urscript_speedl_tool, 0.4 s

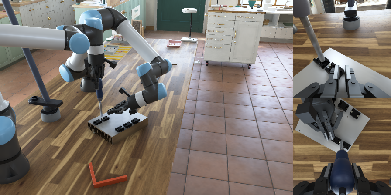R -229 517 1159, 0 100 -2, -22 -2 -97, 34. L -177 690 1194, -90 43 4, 9 10 99, 10. Camera 781, 0 46 89, 100 0 0

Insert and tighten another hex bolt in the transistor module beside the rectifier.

speedl(in_tool([0.013, -0.018, 0.015, 0.00, 0.00, 0.00]), a=5) # right
rq_move(183) # right
speedl(in_tool([-0.010, 0.214, -0.060, -0.09, -0.41, 0.68]), a=5) # left
rq_move(224) # left
